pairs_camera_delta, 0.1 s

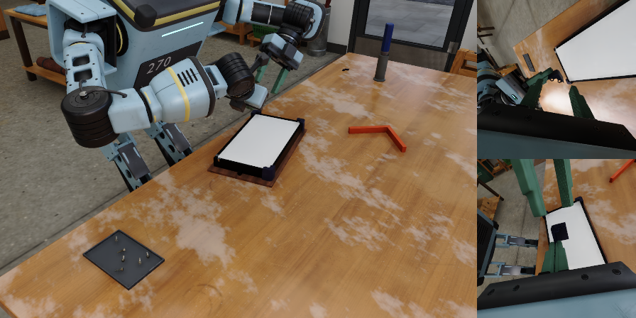R 31 -144 1095, 19 19 96, 89 38 -26, 0. L 77 -203 1111, -42 90 -9, 77 41 50, 52. Base. Camera 645, 0 -84 -55

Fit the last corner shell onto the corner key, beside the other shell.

R: position x=+2 y=-2 z=+1 rotation rx=+0.1 ry=+0.1 rz=+0.0 grip=-1 | L: position x=-1 y=+2 z=+0 rotation rx=-0.1 ry=+0.0 rz=+0.0
